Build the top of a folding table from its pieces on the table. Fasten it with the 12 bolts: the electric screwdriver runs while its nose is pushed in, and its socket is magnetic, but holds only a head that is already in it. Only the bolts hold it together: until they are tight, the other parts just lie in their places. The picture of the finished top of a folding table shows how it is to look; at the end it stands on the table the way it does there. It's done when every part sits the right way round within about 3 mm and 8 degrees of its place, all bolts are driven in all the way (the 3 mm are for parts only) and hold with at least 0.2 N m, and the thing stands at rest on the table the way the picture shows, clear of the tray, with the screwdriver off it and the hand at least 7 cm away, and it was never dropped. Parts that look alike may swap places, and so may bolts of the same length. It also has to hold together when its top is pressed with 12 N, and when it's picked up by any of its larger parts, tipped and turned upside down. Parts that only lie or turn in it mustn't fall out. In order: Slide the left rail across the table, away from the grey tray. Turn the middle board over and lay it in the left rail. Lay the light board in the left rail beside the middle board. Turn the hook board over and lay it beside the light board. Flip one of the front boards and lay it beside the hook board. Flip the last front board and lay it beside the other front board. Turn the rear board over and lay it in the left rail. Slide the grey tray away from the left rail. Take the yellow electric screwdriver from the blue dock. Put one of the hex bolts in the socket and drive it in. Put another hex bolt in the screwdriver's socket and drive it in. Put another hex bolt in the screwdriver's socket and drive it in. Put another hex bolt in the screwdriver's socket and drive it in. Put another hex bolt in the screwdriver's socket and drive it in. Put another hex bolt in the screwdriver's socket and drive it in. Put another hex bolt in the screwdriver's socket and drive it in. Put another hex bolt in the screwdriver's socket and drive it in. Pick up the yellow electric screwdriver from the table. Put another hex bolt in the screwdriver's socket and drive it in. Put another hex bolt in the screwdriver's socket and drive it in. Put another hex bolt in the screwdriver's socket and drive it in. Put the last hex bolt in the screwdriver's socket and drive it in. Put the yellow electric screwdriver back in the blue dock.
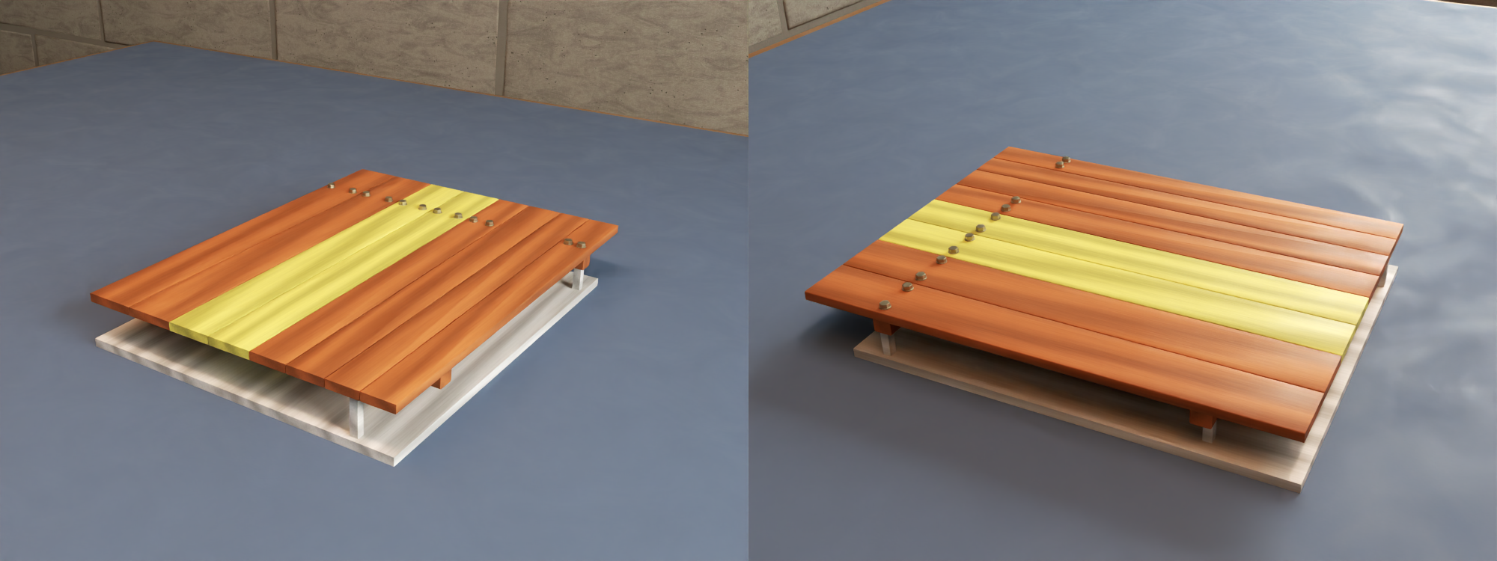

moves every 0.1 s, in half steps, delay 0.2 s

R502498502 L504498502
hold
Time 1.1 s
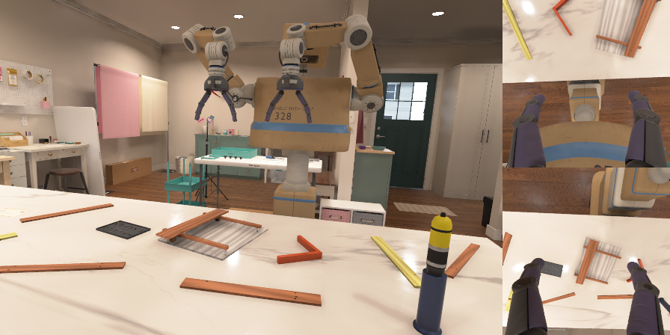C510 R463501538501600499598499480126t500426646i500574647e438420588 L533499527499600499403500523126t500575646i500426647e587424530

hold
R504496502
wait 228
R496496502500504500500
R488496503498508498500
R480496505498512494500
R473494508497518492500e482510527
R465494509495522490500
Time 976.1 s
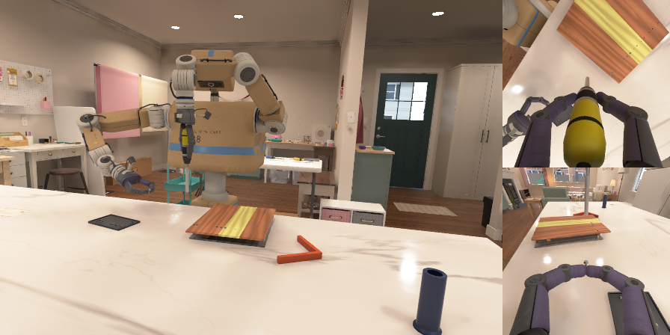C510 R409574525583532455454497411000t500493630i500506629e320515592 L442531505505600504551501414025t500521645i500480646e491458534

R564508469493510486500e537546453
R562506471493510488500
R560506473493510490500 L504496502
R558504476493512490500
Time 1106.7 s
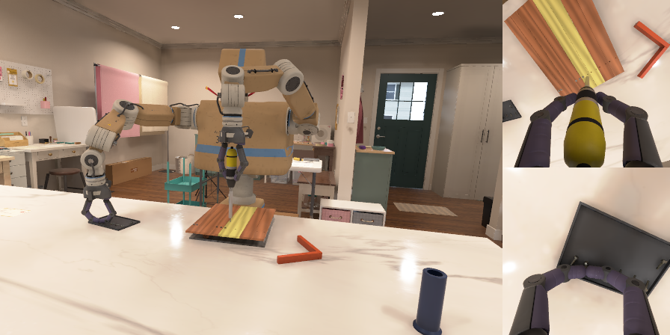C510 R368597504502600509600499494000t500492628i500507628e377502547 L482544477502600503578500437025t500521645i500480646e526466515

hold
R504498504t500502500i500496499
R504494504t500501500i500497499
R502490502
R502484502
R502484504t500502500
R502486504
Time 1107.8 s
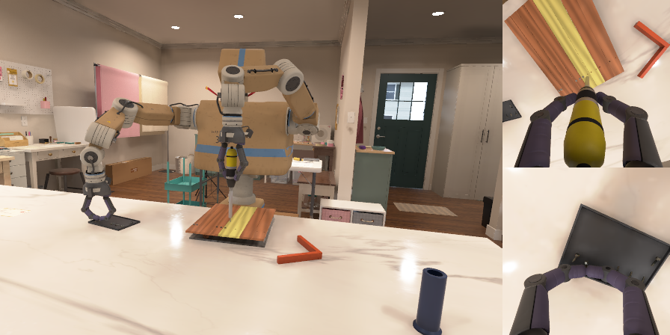C510 R368594503502600509600499494000t500493629i500507629e376500548 L481544477502600503578500437025t500521645i500480646e527466515

Rt500502499
hold
hold
hold
hold
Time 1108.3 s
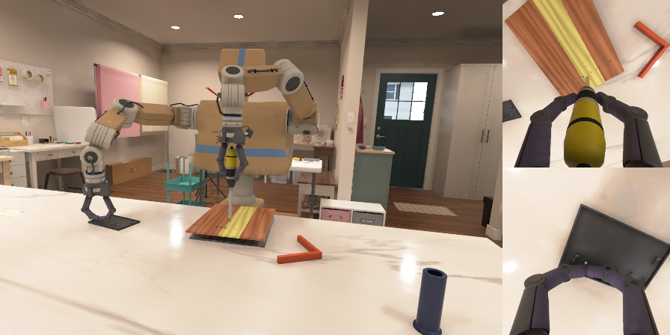C510 R368594503502600509600499494000t500493629i500507630e376500547 L481544477502600503578500437025t500521645i500480646e527466515

hold
hold
hold
hold
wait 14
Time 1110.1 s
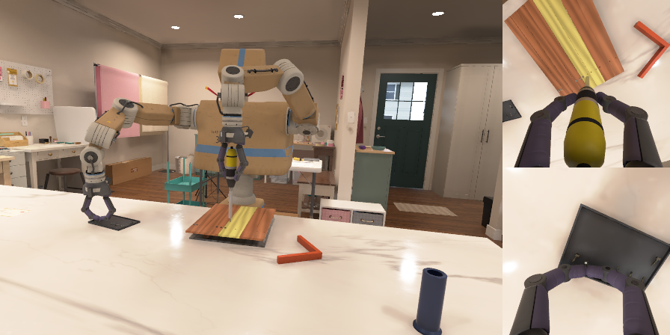C510 R368594503502600509600499494000t500493629i500507630e376500547 L481544477502600503578500437025t500521645i500480646e527466515

hold
hold
hold
hold
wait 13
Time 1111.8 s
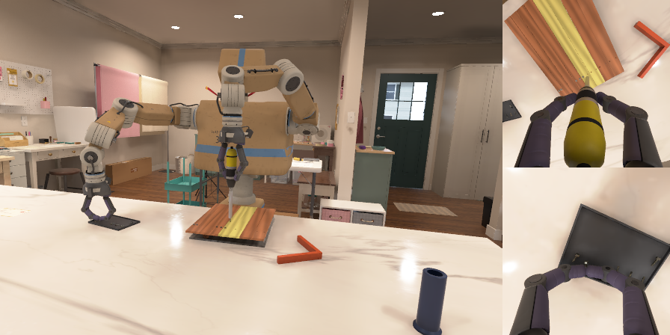C510 R368594503502600509600499494000t500493629i500507630e376500547 L481544477502600503578500437025t500521645i500480646e527466515

hold
L504502504
L506510504
L506516506
L506518506
L506514504
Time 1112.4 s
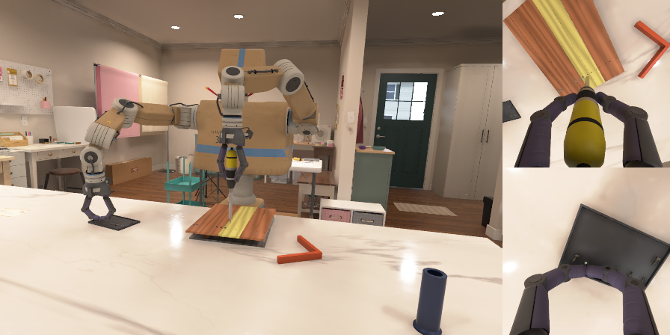C510 R368594503502600509600499494000t500493629i500507630e376500547 L482545477502600503578500437025t500521645i500480646e527466515

L504506504
Ri500495497
L502500504
hold
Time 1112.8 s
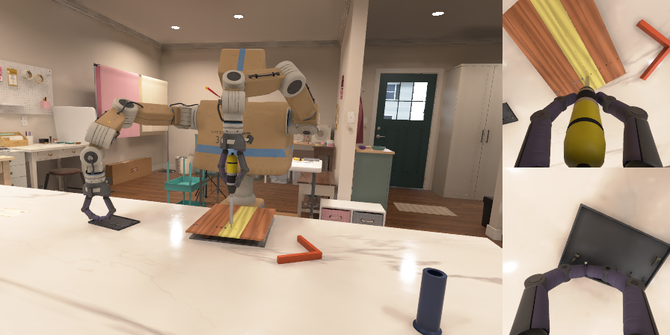C510 R368594503502600509600499494000t500493629i500507630e376500547 L482549478502600503578500437025t500521645i500480646e528468513

hold
hold
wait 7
L506498504
hold
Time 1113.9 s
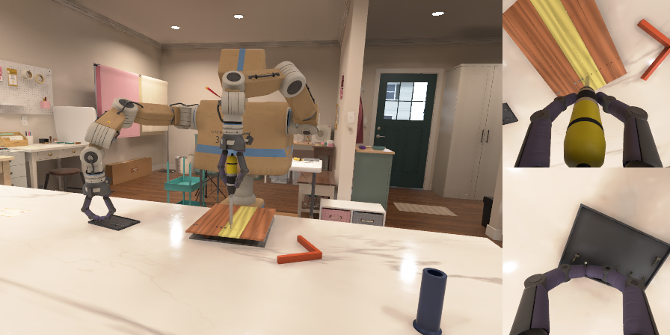C510 R368594503502600509600499494000t500493629i500506630e376500547 L482549478502600503578500437025t500521645i500480646e528468513

L506498502
hold
hold
hold
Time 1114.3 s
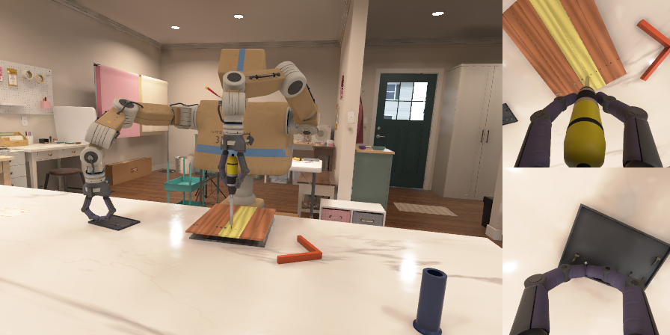C510 R368594503502600509600499494000t500493629i500506630e376500547 L482549478502600503578500437025t500521645i500480646e529468513

hold
L504498504
hold
L504496506
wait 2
L502496502
hold
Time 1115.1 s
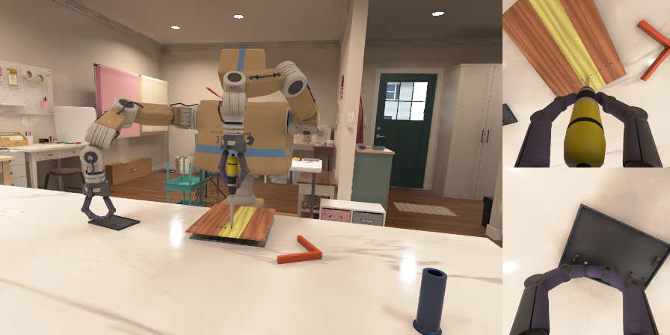C510 R368594503502600509600499494000t500493629i500506630e376500547 L483549478502600503578500437025t500521645i500480646e529468513

L502498502
L502498502
hold
L504496502
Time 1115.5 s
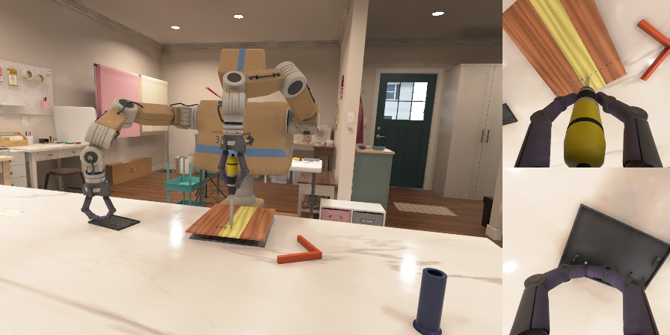C510 R368594503502600509600499494000t500493629i500506630e376500547 L482550478502600503578500437025t500521645i500480646e529468513

hold
L506498502
hold
L504498504
L502498506
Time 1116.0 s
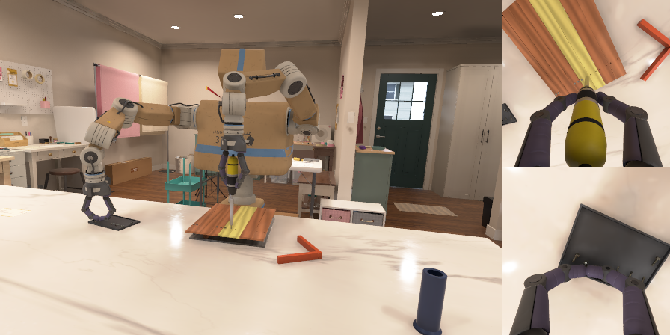C510 R368594503502600509600499494000t500493629i500506630e376500547 L483550477502600503578501437025t500521645i500480646e529468513

hold
Rt500502500
hold
hold
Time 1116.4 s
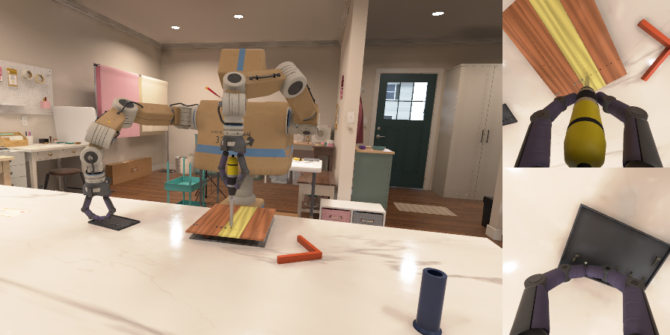C510 R368594503502600509600499494000t500493629i500506630e376500547 L482550478502600503578501437025t500521645i500480646e529468513

Le493540482
hold
L504502502
L504506502
L502506504
L502502504
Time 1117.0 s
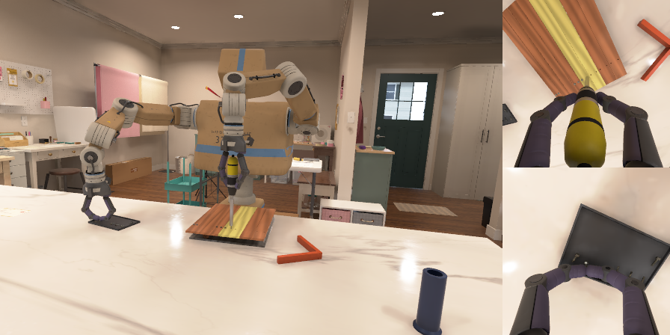C510 R368594503502600509600499494000t500493629i500507630e376500547 L482550478502600503578501437025t500521645i500480646e529469512

L504502504
L504506502
L504508502i500533484
hold
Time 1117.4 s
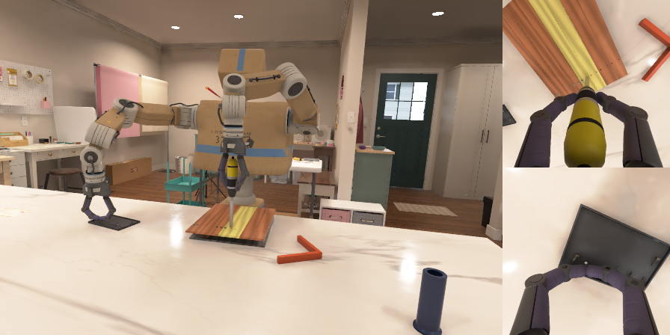C510 R368594503502600509600499494000t500493629i500507630e376500547 L482551478502600503578500437025t500521645i500480646e529469512

L502506504
L502506504
hold
L504506502
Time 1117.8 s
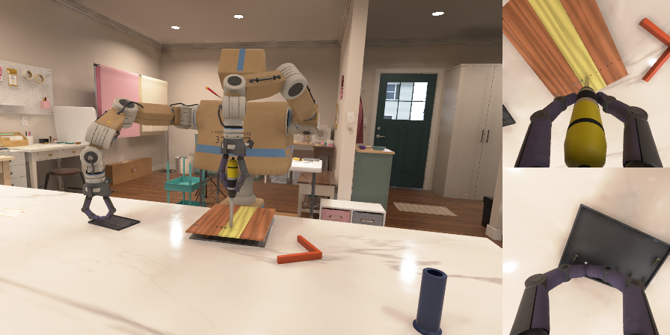C510 R368594503502600509600499494000t500493629i500507630e376500547 L482552478502600503578501437025t500521645i500480646e529470512

hold
hold
hold
L502506504
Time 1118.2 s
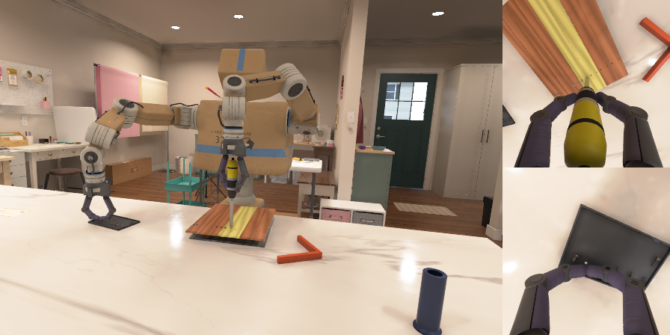C510 R368594503502600509600499494000t500493629i500507630e376500547 L482552478502600503578500437025t500521645i500480646e529470512

hold
L504506504
hold
hold
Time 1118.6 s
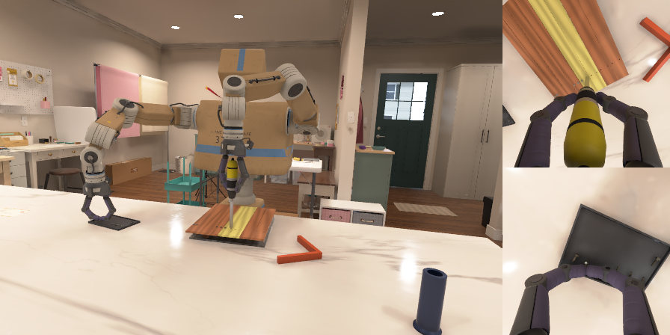C510 R368594503502600509600499494000t500493629i500507630e376500547 L482553478502600503578500437025t500521645i500480646e529470512

hold
L502506504
hold
hold
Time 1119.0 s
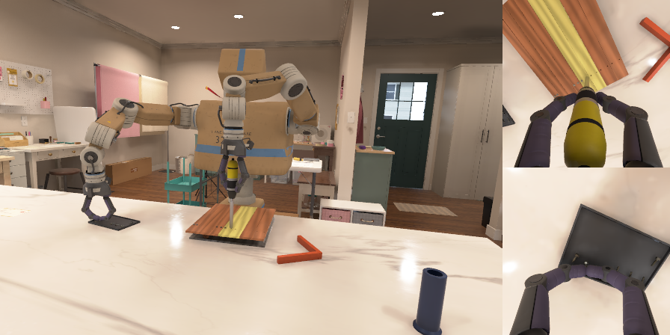C510 R368594503502600509600499494000t500493629i500507630e376500547 L482553478502600503578500437025t500521645i500480646e529470511

L504506502
hold
hold
hold
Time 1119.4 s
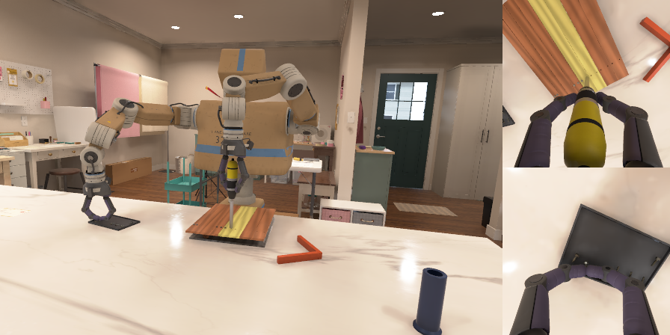C510 R368594503502600509600499494000t500493629i500507630e376500547 L482553478502600503578500437025t500521645i500480646e529470511

hold
L504506504
hold
hold
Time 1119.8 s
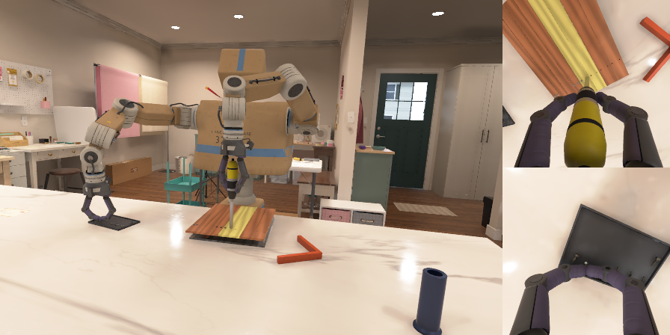C510 R368594503502600509600499494000t500493629i500507630e376500547 L482553478502600503578501437025t500521645i500480646e529470511

L502506504
hold
hold
L504506504
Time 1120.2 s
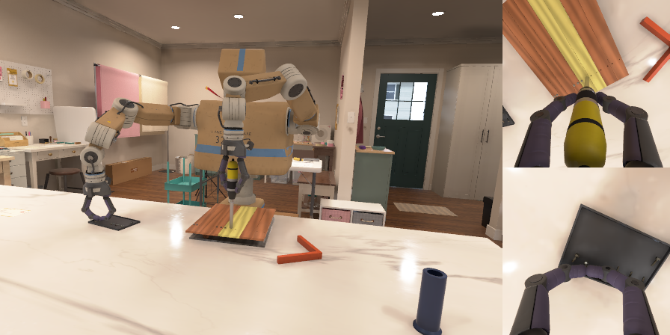C510 R368594503502600509600499494000t500493629i500507630e376500547 L482553478502600503578501437025t500521645i500480646e529470511

hold
hold
hold
hold
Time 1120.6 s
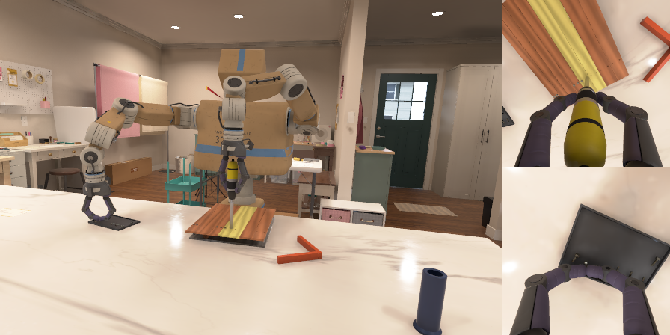C510 R368594503502600509600499494000t500493629i500507630e376500547 L482553478502600503578500437025t500521645i500480646e529470511

hold
hold
hold
hold
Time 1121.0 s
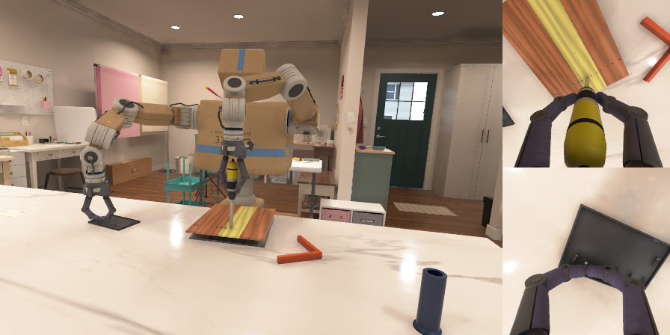C510 R368594503502600509600499494000t500493629i500507630e376500547 L482553478502600503578500437025t500521645i500480646e529470511

hold
hold
hold
hold
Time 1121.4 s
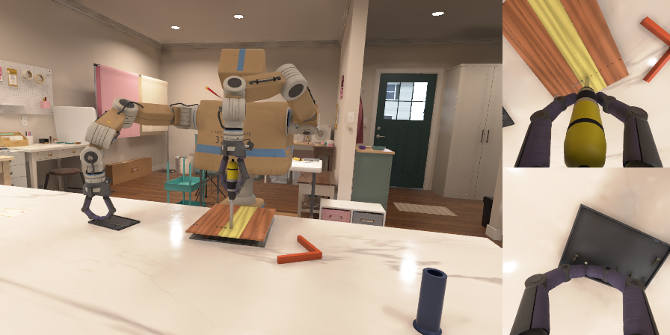C510 R368594503502600509600499494000t500493629i500507630e376500547 L482554478502600503578500437025t500521645i500480646e529470511

hold
hold
hold
hold
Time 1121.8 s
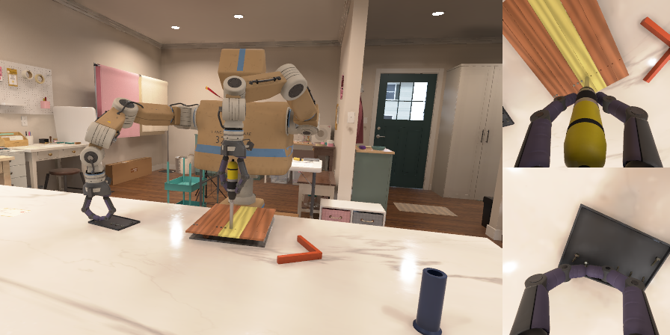C510 R368594503502600509600499494000t500493629i500507630e376500547 L482554478502600503578500437025t500521645i500480646e529470511

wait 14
R504492504500504500500
R504484506500514500500
R507472508500528500500 L504502502500500502500
R511460509502546500500 L508502499504500506500
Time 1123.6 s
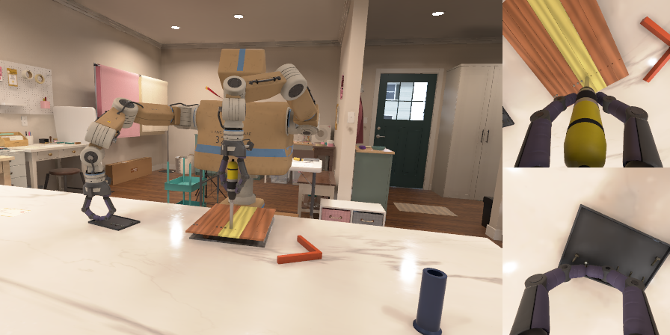C510 R368594504502600509600499493000t500493629i500507630e376500547 L482554478502600503578500437025t500521645i500480646e529470511

R517448517502566500500 L514502495507500510500
R526438524500584500500e470462532 L519502491509500511500
R535438534500596500500e463454545 L521502488513500515500e531516480
R545442541500600500500e464456551 L525504486515500519500
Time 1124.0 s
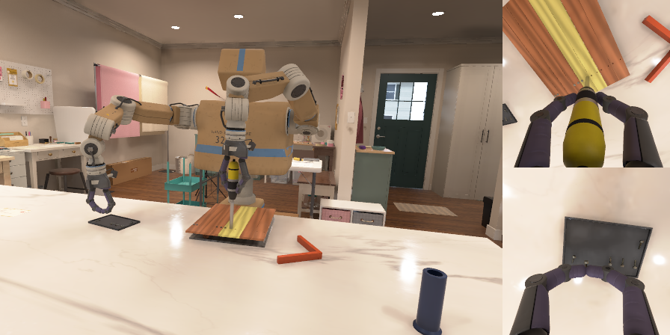C510 R370586506505600508592499460000t500493629i500507630e373497551 L483553477498600505578505437025t500521645i500480646e532471510

R548448553502602498500e464468559 L529506484515500519500
R544446555502598494500e463474563 L525504484513500517500i500533484
R535454562501596490500e461482571 L521506488513500515500
R517456561501586486500 L515500491509500511500
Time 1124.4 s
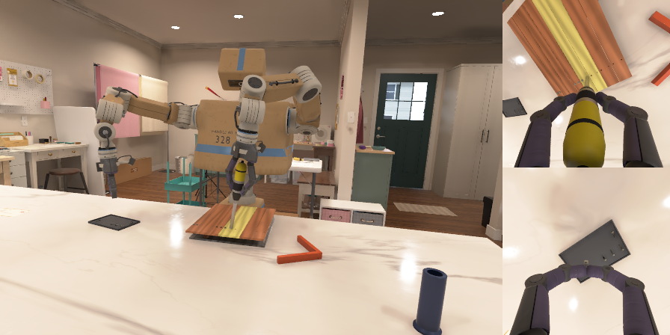C510 R378574515508600502543498410000t500493629i500507630e364487563 L488553473486598515576521439025t500521645i500480646e541473506

R499462566500574480500 L512498495507500508500
R483462565496562474500 L508490499
R474468560492548473500 L502482504
R474472556490538473500 L498474506496500498500i500534483
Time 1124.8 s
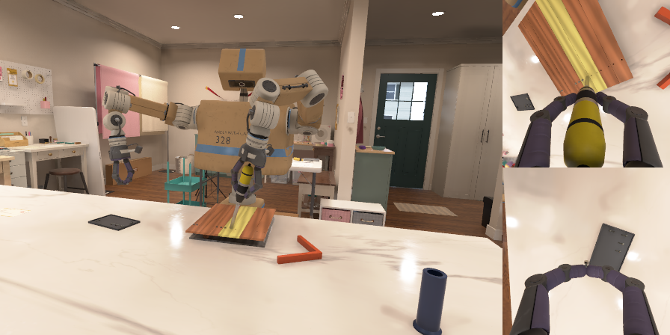C510 R382565530517598494480497402000t500493629i500507630e354486582 L491553471478595523574532440025t500521645i500480646e545476504

R482478548490528477500 L495472510493500492500
R489484539490522479500 L491472513491500489500
R498490530491514481500 L485472517487500485500
R506494522489510481500 L482472521485500481500
